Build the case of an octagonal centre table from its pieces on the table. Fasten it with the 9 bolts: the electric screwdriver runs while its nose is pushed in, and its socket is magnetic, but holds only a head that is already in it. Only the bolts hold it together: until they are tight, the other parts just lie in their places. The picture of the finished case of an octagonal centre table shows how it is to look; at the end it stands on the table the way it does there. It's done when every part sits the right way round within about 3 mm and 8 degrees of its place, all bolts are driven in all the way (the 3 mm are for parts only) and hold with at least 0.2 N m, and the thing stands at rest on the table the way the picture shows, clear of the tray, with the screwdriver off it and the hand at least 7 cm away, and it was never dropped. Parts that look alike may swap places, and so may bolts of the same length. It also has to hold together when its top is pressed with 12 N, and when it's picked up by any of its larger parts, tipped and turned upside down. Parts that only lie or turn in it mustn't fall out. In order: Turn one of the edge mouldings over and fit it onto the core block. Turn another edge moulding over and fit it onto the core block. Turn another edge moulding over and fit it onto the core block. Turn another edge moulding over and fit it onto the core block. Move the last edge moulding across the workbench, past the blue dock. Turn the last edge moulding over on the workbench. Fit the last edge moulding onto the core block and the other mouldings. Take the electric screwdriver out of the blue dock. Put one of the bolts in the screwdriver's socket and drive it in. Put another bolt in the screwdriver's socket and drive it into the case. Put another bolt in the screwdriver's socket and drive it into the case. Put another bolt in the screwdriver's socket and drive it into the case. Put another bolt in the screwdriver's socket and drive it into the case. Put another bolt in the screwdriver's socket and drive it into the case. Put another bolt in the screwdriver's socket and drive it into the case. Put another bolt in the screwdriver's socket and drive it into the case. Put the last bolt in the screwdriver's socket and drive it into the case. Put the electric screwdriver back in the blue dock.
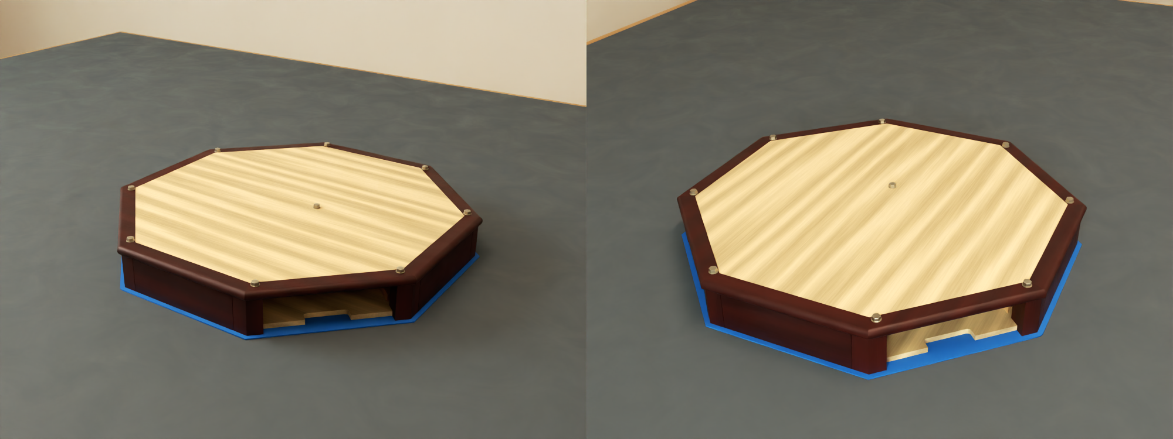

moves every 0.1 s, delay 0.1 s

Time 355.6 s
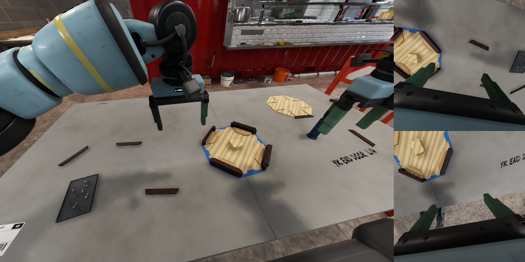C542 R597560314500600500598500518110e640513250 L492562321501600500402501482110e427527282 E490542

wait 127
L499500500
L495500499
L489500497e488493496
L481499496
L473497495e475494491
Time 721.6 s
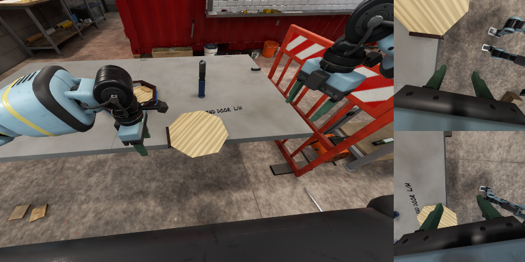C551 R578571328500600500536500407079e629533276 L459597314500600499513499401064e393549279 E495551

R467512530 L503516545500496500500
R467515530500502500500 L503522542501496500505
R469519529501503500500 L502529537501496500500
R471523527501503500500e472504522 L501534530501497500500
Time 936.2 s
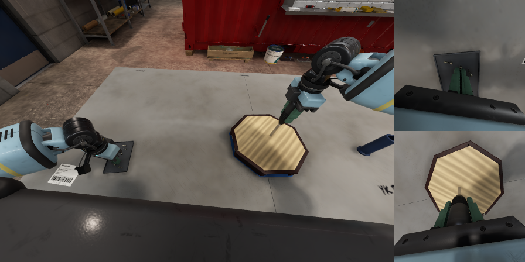C554 R586595332501600500492501400037e627544268 L417636305500600501403500523001e362562253 E505554

R500506499
hold
hold
hold
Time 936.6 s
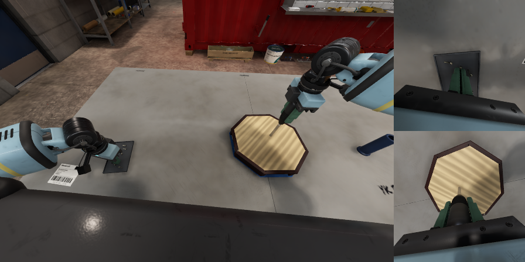C554 R586595332501600501492501400037e627544267 L417636305500600501403500523001e362562253 E505554

hold
R500506500
hold
hold
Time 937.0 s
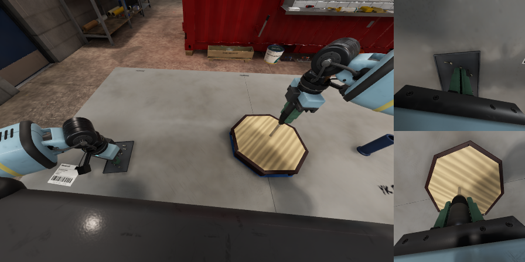C554 R586595332501600501492501400037e627544268 L417636305500600501403500523001e362562253 E505554

hold
hold
R500506500
hold
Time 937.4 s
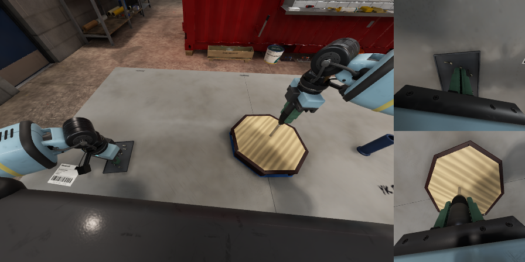C554 R586595332501600501492501400037e627544268 L417636305500600500403500523001e362562253 E505554

hold
hold
hold
R500506499
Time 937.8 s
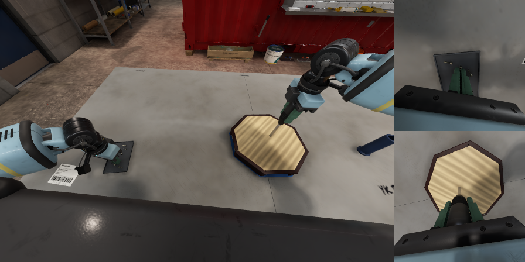C554 R586596332501600500492501400037e627545268 L417636305500600500403500523001e362562253 E505554

hold
hold
hold
hold
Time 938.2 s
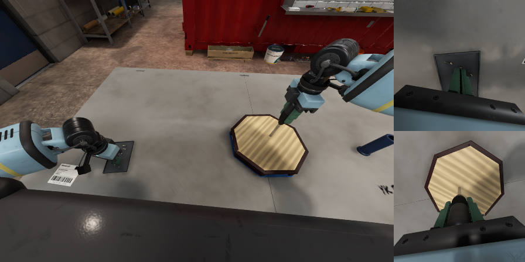C554 R586596332501600501493501400037e627545267 L417636305500600500403500523001e362562253 E505554

hold
hold
R500506500
hold
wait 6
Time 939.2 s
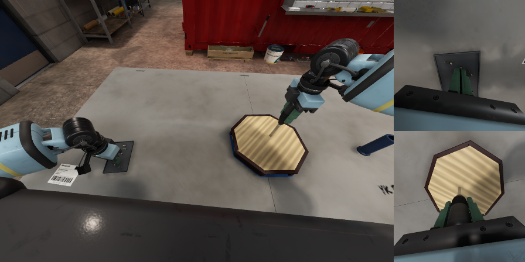C554 R586596332501600501492501400037e627545268 L417636305500600500403500523001e362562253 E505554

hold
hold
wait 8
Re491559502
Le499498502
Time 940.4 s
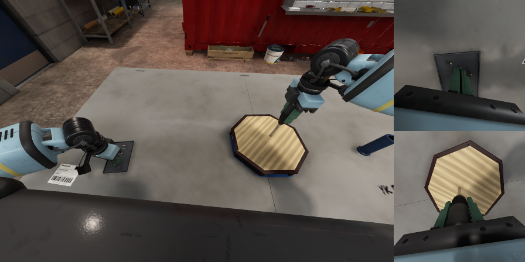C554 R585595333502600500493501400037e626549268 L417635305500600501403500523001e362562253 E505554

R502505499
hold
hold
R500506500499500500500
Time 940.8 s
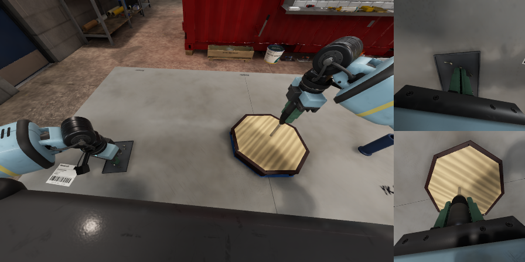C554 R586595332500600501492501400037e625558268 L417635304500600500403500523001e362560253 E505554

hold
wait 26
R500504499 L501499500
R500503499 L502497500
R500501499 L506491501500497498500
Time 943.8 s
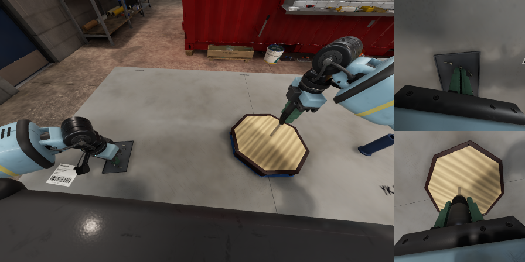C554 R586594332500600501492501400037e625558268 L417634304500600500403500524001e362560253 E505554

R500499499e501494500 L510487501499494495500
R499494500e501488501 L517483502498490491500
R498488500 L524480503497486488500
R493477498e499483504 L531479504496482486500
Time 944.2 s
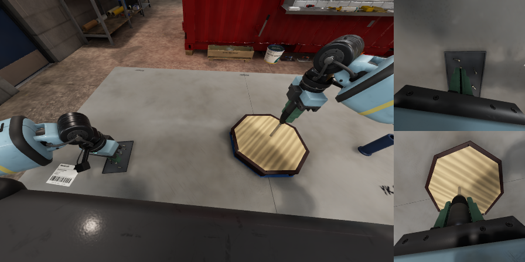C554 R585593332501600500492500400037e625555268 L423628304510599499401510511001e362559253 E505554

R487473497e499475505 L537481505494480484500
R480470496e496472507 L541484506492479482500
R473469495e492471509 L543486506491478481500
R466469493e489471511 L542488505490479482500
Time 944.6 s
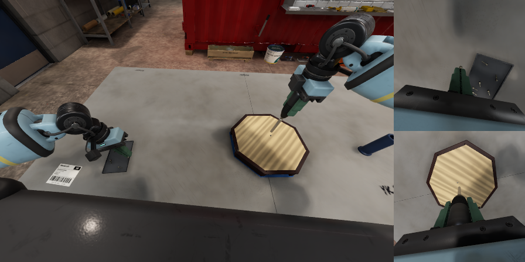C554 R579581331500600500492500400037e623543271 L440620307535593496408534479001e364561257 E505554

R461472491e486473512 L542490505488480482500
R457477491e482476513 L543491506486480482500
R454481492e479475514 L544490507486481482500
R453487491 L544492506484483483500
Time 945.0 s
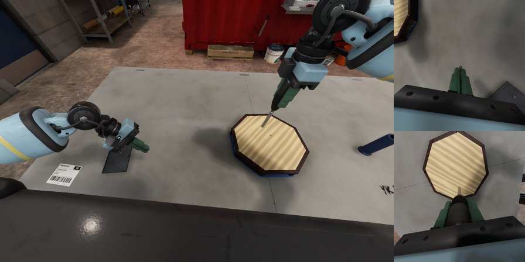C554 R561571327501600500492500400037e615532278 L459616311561579494432548445001e369568263 E505554

R453488490 L544493505483484483500
R452487491 L543490507482484482500
R452493490e470490515 L542493505481485482500
R450495490500500501500 L543493506480487483500
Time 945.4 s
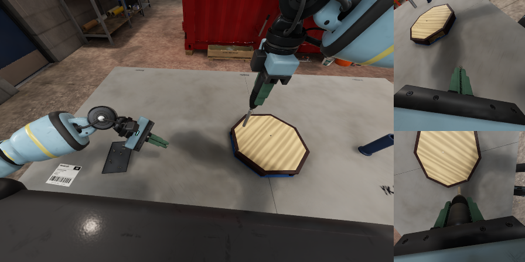C554 R540565323501600500492500400037e602527285 L478611313581558492461543418001e376577267 E505554

R450496490 L544494506479489483500
R455501491 L543496505478491484500
R460502491 L539494506479492484500
R468504493 L534495505482493486500
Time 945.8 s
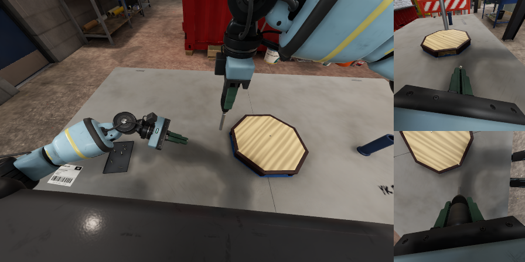C554 R519566319500600500492500400037e587526291 L497610316594533491484520403001e388589271 E505554

R476505495 L528496504485495489500e519519504
R485504497e489499502 L520498503489497492500
R493503498 L514500501493498495500e511510501
R498500499e499499500 L507498500497499497500
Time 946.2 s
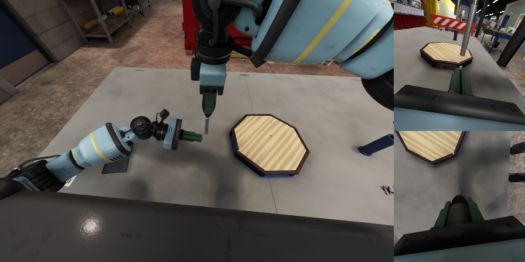C554 R510566316500600500492500400037e582523291 L508607317598517492492501400001e395594272 E505554

hold
L500504499499500500500
R499498500
hold
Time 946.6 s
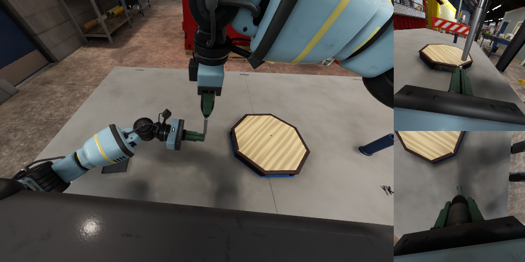C554 R509567316500600500492500400037e581525292 L509607317599515493493499400001e395596272 E505554

hold
hold
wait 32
R500501500
R499505501
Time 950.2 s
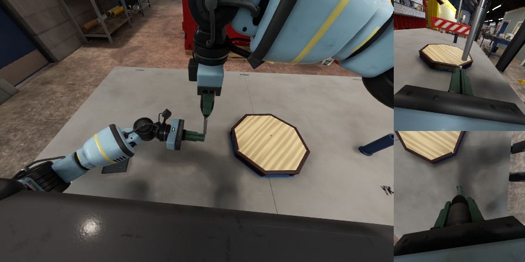C554 R509567316500600500492500400037e581525292 L509607317599515493493499400001e395596272 E505554

R499508502
R500507501
R500505500 L500499500
R500503500
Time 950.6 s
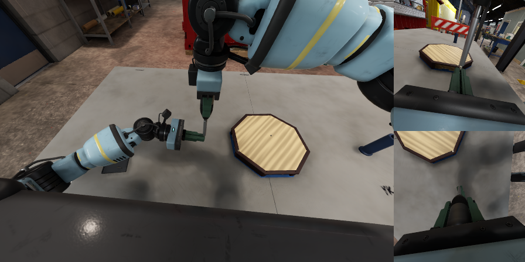C554 R509570317500600500492500400037e581527292 L509607317599515493493499400001e395596272 E505554

hold
R500500500
hold
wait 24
R500500500500508500500
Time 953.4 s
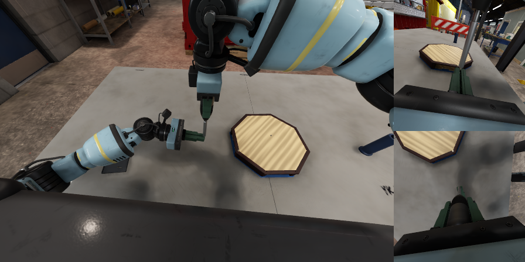C554 R509571317500600500492500400037e581527292 L509607317599515493493499400001e395595272 E505554

R500500500500522500500
R500500499501533500500
R500500499501537500500
R500500500500523500500
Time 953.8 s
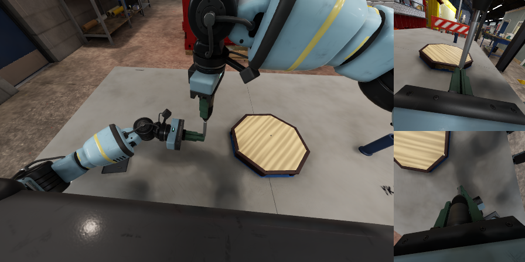C554 R509571317500600501450501413037e582526292 L509607317599515493493499400001e395595272 E505554

R500499500500493500500
R500499500500470500500
R500500500500462500500
R500500500500461500500
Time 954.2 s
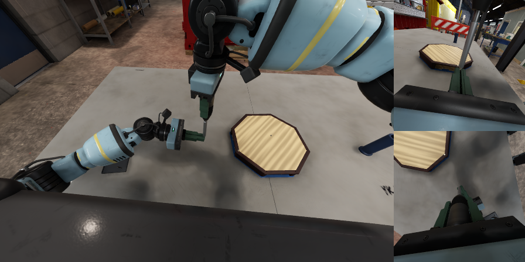C554 R509571317500600500479500402037e581527292 L509607317599515493493499400001e395595272 E505554

R500500500500462500500
R499500500500462500500
R499500500500462500500
R499499499500482500500
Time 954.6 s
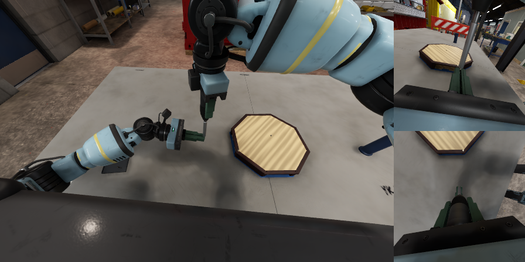C554 R509571317500600500537500407037e581529293 L509607317599515493493499400001e395595272 E505554

R500499499500514501500
R500499500500532501500
R500499500500537501500
R500500500500527500500
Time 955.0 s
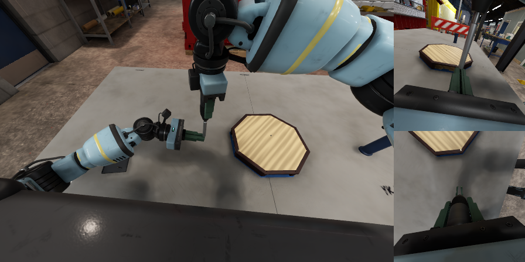C554 R509571317500600501502501400037e581529293 L509607317599515493493499400001e395595272 E505554

R500500500500512500500
hold
hold
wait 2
Re499513502
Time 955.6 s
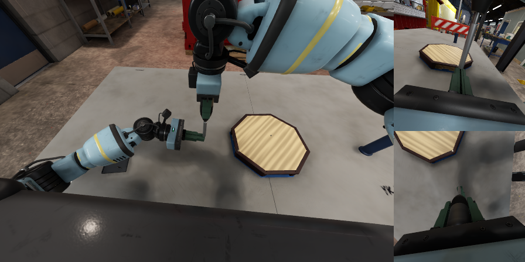C554 R509572317500600500491500400037e581529293 L509607317599515493493499400001e395595272 E505554

hold
hold
hold
hold
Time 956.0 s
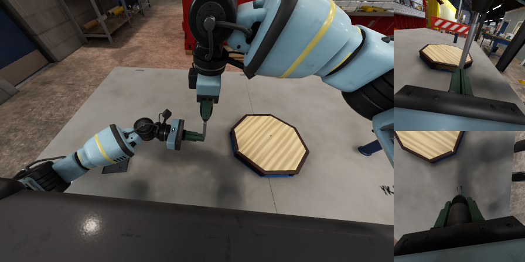C554 R509572317500600500491500400037e581533294 L509608317599515493493499400001e395596272 E505554

hold
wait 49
L500500500500500500514
L500500500500500500505
L499500500500500500503
